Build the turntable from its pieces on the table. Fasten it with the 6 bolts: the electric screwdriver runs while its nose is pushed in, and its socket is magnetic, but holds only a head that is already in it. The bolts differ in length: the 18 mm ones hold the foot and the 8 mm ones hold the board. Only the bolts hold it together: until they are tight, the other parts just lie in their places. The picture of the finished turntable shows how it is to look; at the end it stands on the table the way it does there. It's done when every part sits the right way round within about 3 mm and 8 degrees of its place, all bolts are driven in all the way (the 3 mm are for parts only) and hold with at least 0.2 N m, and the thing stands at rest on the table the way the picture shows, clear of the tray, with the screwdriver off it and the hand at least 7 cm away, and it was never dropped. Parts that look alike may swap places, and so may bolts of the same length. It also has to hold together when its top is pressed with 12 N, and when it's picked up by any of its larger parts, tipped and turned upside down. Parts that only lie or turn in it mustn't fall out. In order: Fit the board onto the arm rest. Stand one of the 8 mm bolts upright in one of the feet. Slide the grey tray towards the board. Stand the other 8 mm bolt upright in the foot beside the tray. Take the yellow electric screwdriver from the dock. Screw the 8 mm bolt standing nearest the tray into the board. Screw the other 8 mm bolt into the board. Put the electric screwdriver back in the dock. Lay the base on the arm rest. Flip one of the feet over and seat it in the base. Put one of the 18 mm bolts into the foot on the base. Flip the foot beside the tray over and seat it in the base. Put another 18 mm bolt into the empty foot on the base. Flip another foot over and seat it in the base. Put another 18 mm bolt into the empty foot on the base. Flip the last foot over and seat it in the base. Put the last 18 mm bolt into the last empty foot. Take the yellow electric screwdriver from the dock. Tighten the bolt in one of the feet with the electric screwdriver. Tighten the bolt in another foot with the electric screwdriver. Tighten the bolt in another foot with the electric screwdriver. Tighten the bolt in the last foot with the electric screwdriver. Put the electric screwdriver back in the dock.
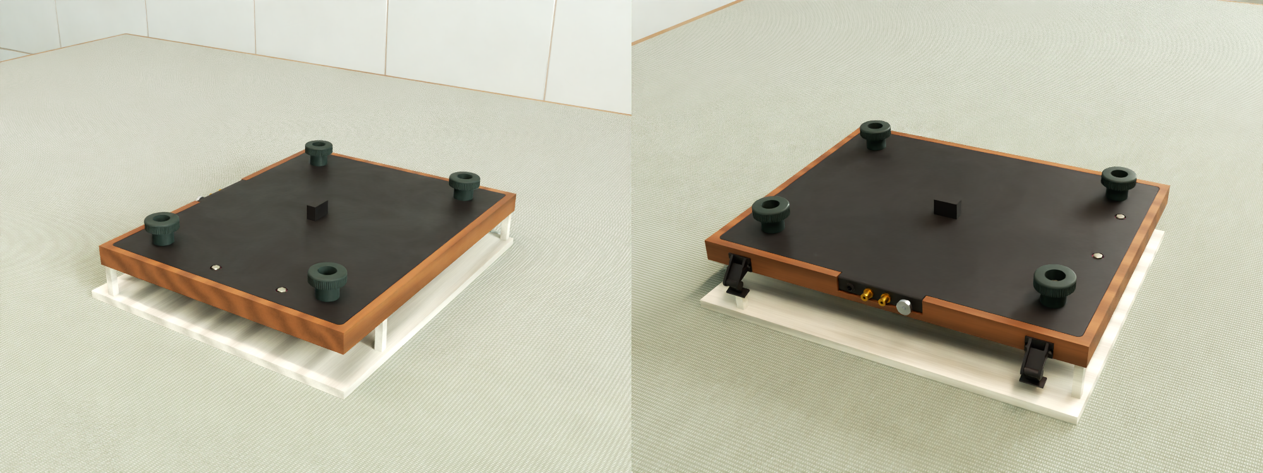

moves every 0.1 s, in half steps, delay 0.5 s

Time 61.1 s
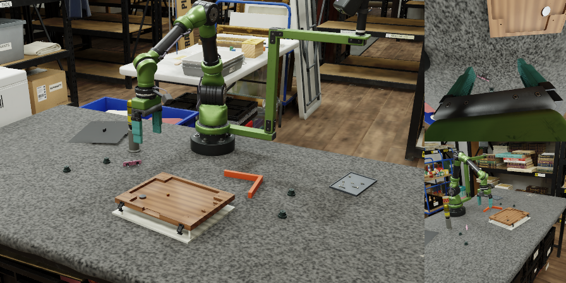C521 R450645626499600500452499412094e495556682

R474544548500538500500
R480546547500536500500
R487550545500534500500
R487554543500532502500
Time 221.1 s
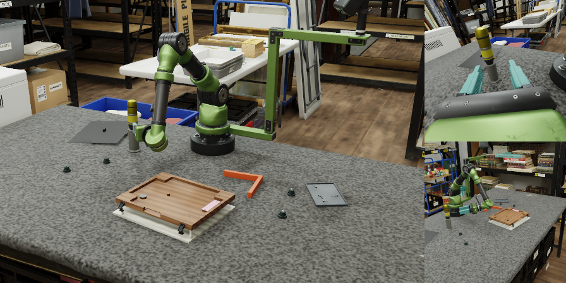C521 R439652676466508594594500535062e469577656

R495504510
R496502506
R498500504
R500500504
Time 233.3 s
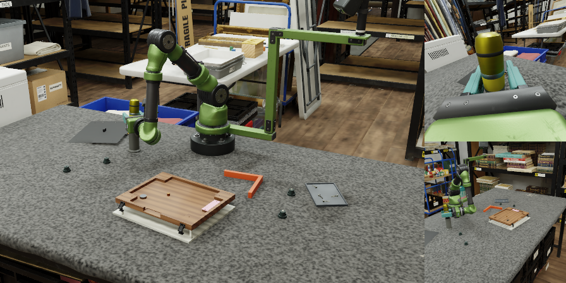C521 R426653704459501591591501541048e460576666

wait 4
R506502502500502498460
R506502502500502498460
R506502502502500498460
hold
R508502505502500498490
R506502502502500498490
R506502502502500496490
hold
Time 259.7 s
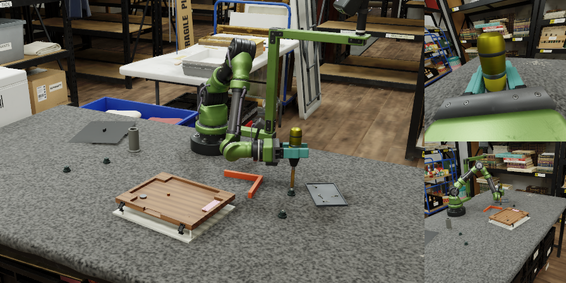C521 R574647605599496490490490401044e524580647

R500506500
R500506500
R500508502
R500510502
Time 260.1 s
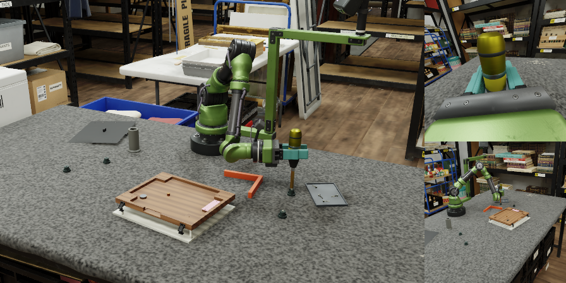C521 R574648606599496490490490401044e524581647

hold
R498508502
R498508500
hold
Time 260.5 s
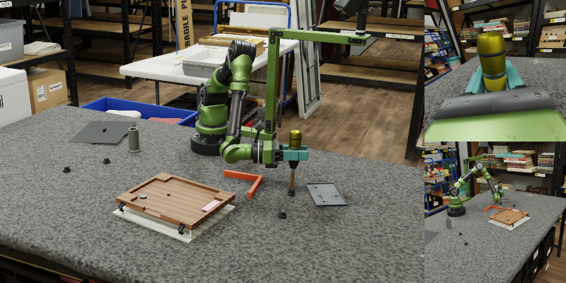C521 R574649606599496490490490401044e524582646

R500504500
R500500500
R500498500
R500498502
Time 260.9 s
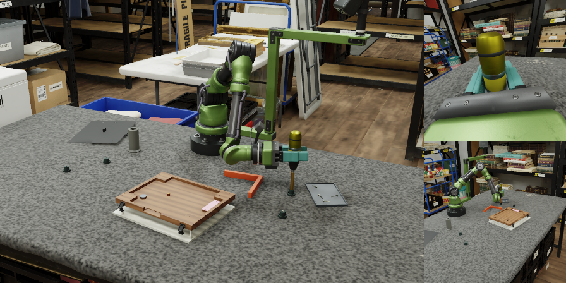C521 R574650606599496490490490401043e524582646

hold
R498500500
hold
hold
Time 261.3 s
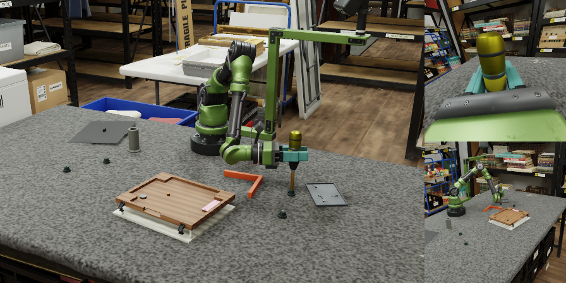C521 R574649606599496490490490401043e524582646

R500500500
hold
hold
hold
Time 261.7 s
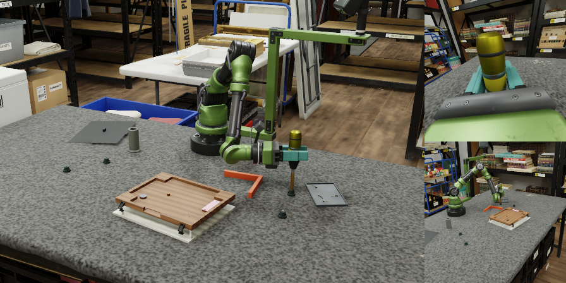C521 R574649606599496490490490401043e524582646

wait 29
R498490500
R498472500
R492452495
R485438491498502500500
R475442484498504500500
R467458479500506500500
R466474477500506500500
R468486477500506500500
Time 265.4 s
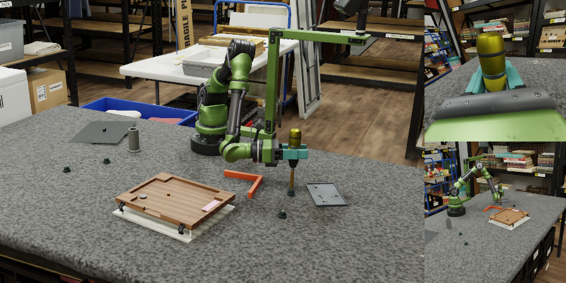C521 R573645606599497490490490401043e523578649

R458490473500508498500e490502493
R440492465500510498500
R429494458500512500500
R425496452500514500500
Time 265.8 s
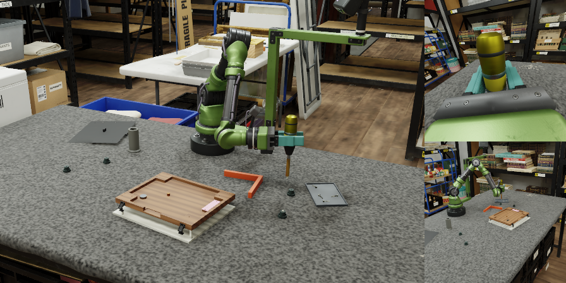C521 R567635602599497487486490401043e519573653

R437500459500512500500
R452500468500508500500
R460498475500506500500
R460498475500508502500
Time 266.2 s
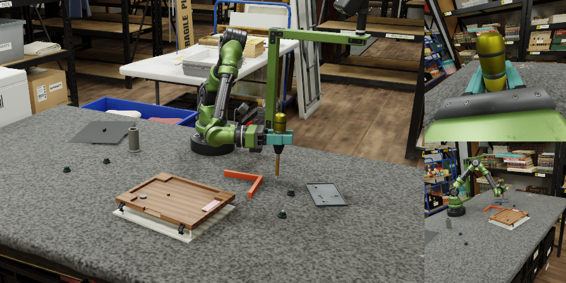C521 R557633596598496481480490403043e515574651

R448498468500510500500
R433498457500512500500
R420502450500514500500e474524476
R414506449500516500500
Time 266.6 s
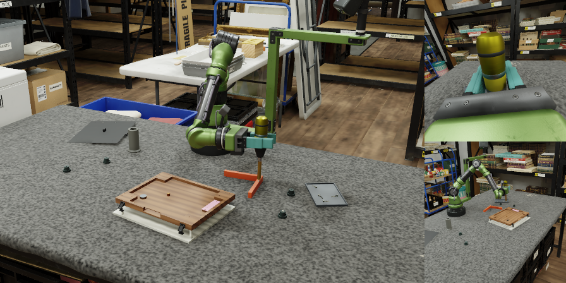C521 R544633588596496473473490404043e510576648

R423510454500514500500
R439512461500512500500
R460514475500508500500
R479516486
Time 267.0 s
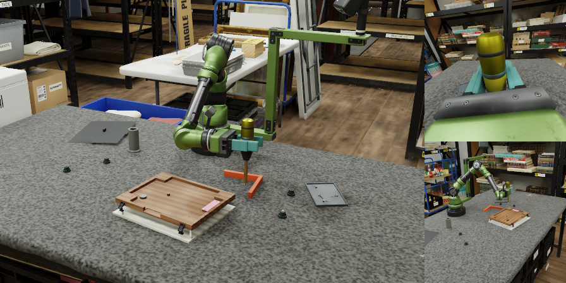C521 R534633581594496467467490406043e506578645

R492516493500502500500
R498510498
R500506500
R500504500
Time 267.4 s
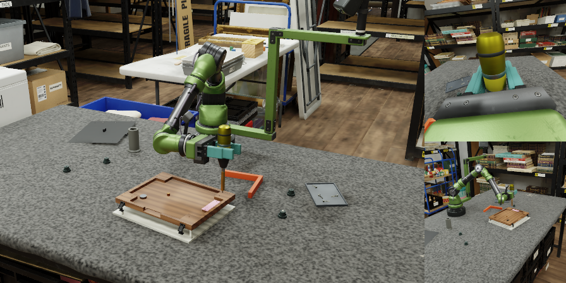C521 R516635571591496458458490410043e499585639

hold
hold
hold
hold
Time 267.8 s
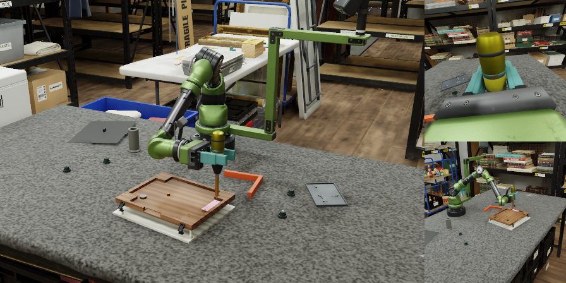C521 R515638570590496457456490411043e498587638

hold
hold
hold
hold
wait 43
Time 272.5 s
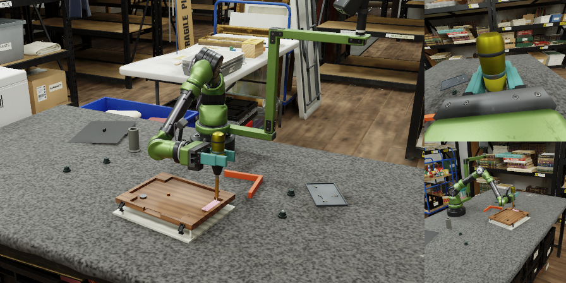C521 R515639570590496457456490411043e498587638

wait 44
R500502500502500500500
R500504498504500500500
R500506498
R500504500
R500504500
hold
R500502500
hold
R500502500
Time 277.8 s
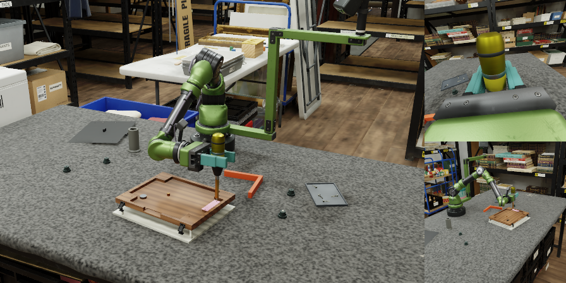C521 R515640569590497457456491410043e498588638

R500504500
hold
R500506502
hold
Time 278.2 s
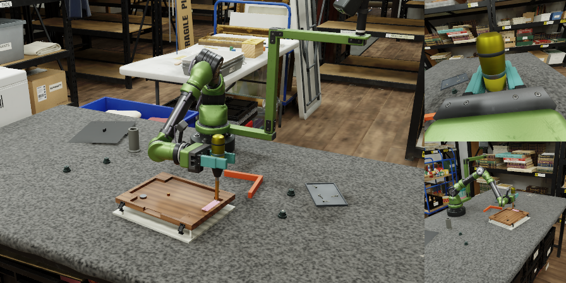C521 R515640569590497456456491410043e498588637

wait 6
R500502500
R500500500
R500498500
R500498500
hold
R500498502
R500500502
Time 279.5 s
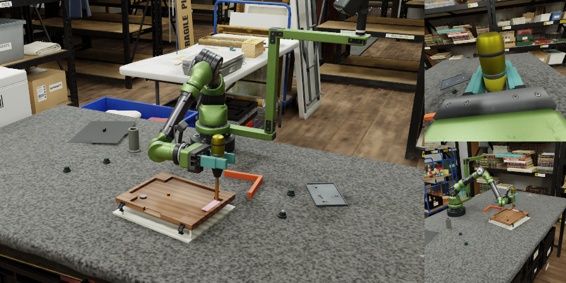C521 R515640569590497456456491410043e498588637

hold
R498500500
hold
R500500498
R502500498
hold
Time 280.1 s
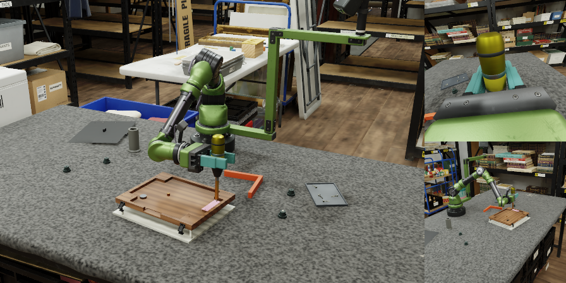C521 R515641570590497456456491410043e498588637

R502498502
R500498502
R500500502
R498500500
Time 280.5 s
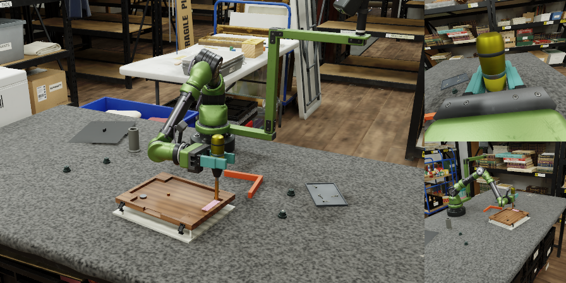C521 R515641569590497457456492410043e498588637

hold
R498500498
hold
R500502500500500500500
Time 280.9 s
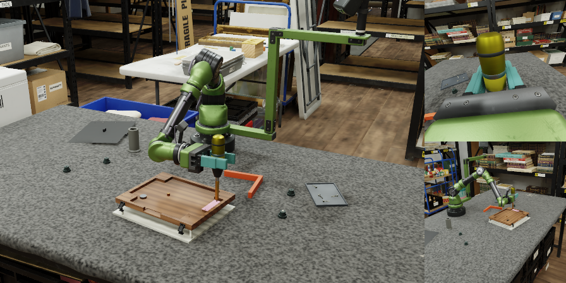C521 R515641570590497456456491410043e498588637

hold
R500500500
hold
hold
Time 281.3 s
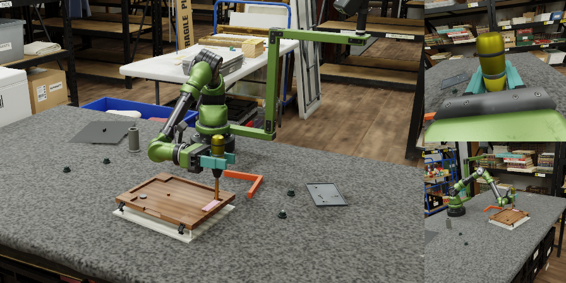C521 R514641569590497457456492410043e498588637

hold
hold
hold
hold
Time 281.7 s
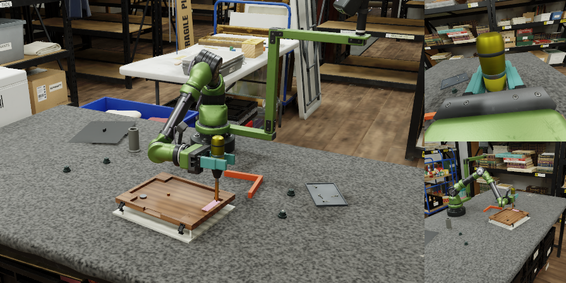C521 R514641569590497457456492410043e498589637

R502500500
hold
R502500502
R498500502
hold
R498502500
R500502498
hold
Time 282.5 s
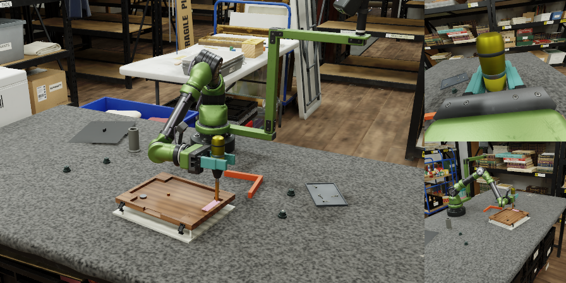C521 R515641569590497457456492410043e498589637

hold
R502502502e506504496
hold
R502504504
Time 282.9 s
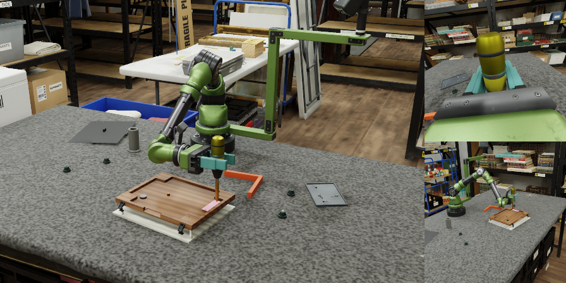C521 R515641569590496457456492410043e498589637

R500506504
R498506502
R498506500
R498506500
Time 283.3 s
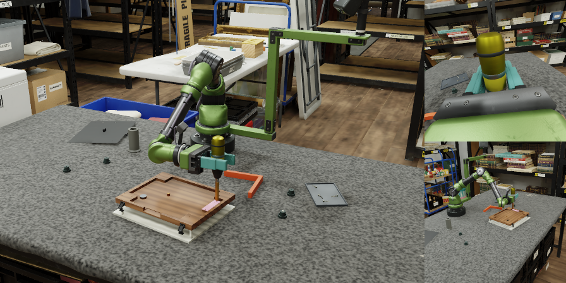C521 R515642570590497457456491410043e499589637

R500508498
hold
R500506500
hold
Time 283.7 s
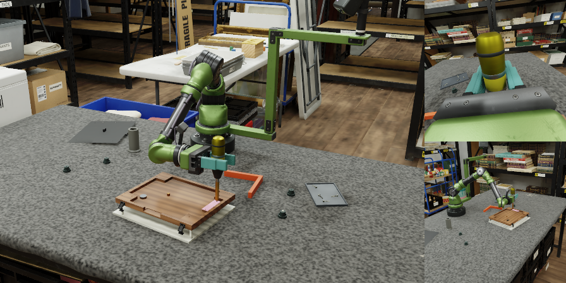C521 R515642570590496457456491410043e498589637

R498506502
hold
R498506500
hold
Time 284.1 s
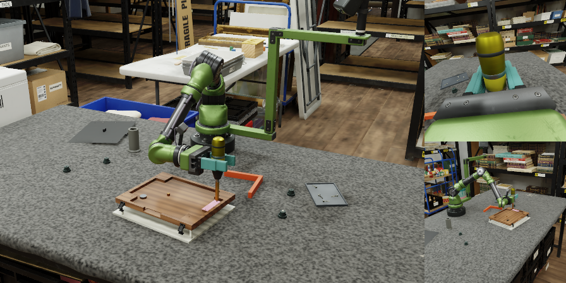C521 R515642570590497457456492410043e499589637

hold
hold
hold
R498506500
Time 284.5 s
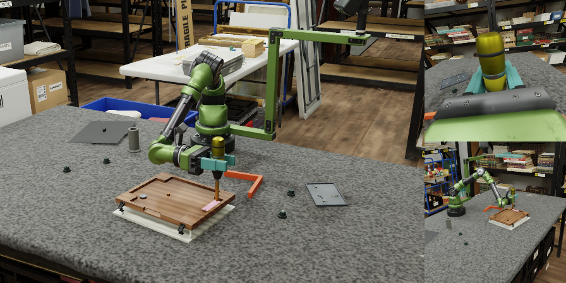C521 R515642570590496457456492410043e498589637

R500508500
hold
hold
hold
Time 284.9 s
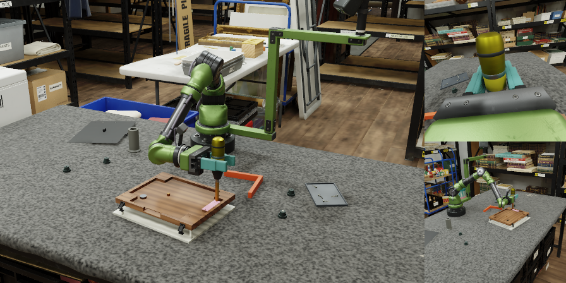C521 R515642570590497457456492410043e498589637

hold
R498506500
hold
hold
